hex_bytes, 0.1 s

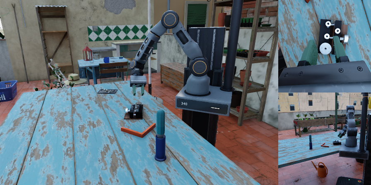R -14 386 1123, 3 75 -66, -98 -9 -15, 38. Base. Camera 1277, -1 32 95, 100 3 0

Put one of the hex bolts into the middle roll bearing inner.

8338047BF86B7D973F9A3800800800
